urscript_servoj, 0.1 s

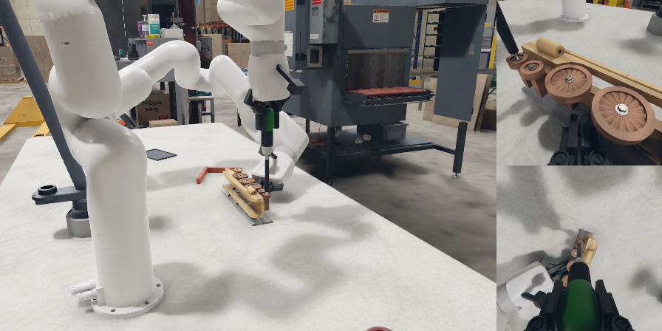R joints 13 -10 16 122 3 68 100, 425 -114 1020, -1 0 -100, -95 -31 1, 34. L joints -9 62 39 88 21 76 -131, 443 -11 790, -72 -55 -41, -61 80 0, 3. Camera 37 -1019 1201, 34 90 -29, 94 -35 -1
servoj([0.2332, -0.1718, 0.2810, 2.1250, 0.0526, 1.1891, 1.7419]) # right
rq_move(159) # right
servoj([-0.1531, 1.0824, 0.6798, 1.5439, 0.3622, 1.3271, -2.2799]) # left
rq_move(246) # left

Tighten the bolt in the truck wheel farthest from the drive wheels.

rq_move(255) # right
servoj([-0.1516, 1.0846, 0.6756, 1.5507, 0.3593, 1.3151, -2.2848]) # left
rq_move(237) # left
